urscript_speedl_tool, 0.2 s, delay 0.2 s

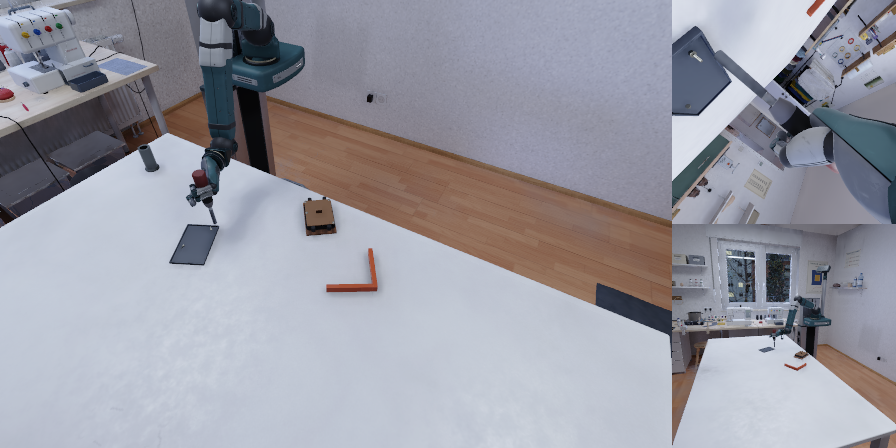R -391 624 706, -70 2 -71, 71 -6 -70, 0, tips 35 65 102, 20 40 65, 6 40 64. Base. Camera 780, 1 71 70, 100 -2 0

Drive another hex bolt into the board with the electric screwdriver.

speedl(in_tool([0.000, 0.000, 0.000, 0.00, 0.00, 0.00]), a=5)
rq_move(255)
set_thumb([0.000, 0.000, 0.000])
set_index([0.000, 0.000, 0.000])
set_middle([0.000, 0.000, 0.000])
set_base([0.000, 0.000, 0.00])
